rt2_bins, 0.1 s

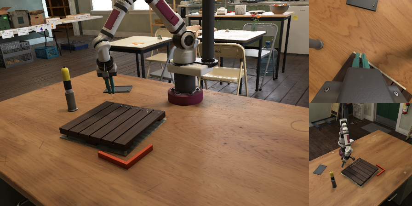R 274 -220 96, -28 -24 -93, -63 77 0, 6. Camera 1049 673 506, -71 -59 -38, -62 78 -7

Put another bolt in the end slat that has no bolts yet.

0 135 141 126 119 138 128 255
